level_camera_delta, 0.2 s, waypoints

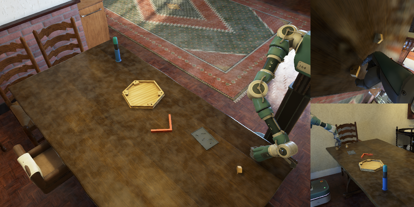R 549 1204 764, 4 61 79, -80 49 -34, 32, tips 15 14 124, 15 79 125, 6 43 74, -10 41 66, -22 39 60. Base. Camera 2011, -1 72 69, 100 2 0

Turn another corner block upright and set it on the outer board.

R499517513500499500501t500500500i500500500m500500500r500500499l500500500 B500499500
